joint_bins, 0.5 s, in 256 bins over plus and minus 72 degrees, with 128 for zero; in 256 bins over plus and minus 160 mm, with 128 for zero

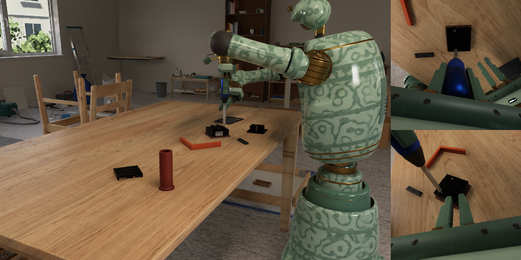R joints 87 40 -84 102 -88 45 -47, 534 -11 110, 9 80 -59, 99 -11 -1, 12. L joints 121 23 -96 99 -109 108 71, 496 66 203, 0 0 -100, 51 -86 0, 34. Torso joints 211. Base. Camera -92 1522 427, 44 -87 -25, -89 -45 0

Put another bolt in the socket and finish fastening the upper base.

128 128 128 128 128 128 128 28 126 128 128 129 127 127 129 0 128 128 128 128
